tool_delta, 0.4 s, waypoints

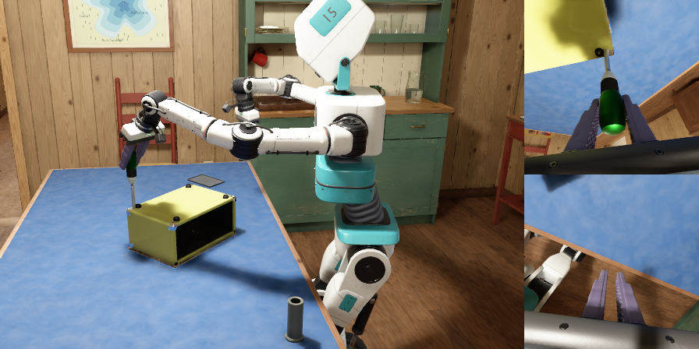R -28 593 2014, 16 98 7, -43 0 90, 15. L -417 526 1622, -43 83 36, -64 0 -77, 38. Base. Camera 829, 0 33 95, 100 -1 0

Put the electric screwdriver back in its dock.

R500500500 L492500487500501500463 B500500500
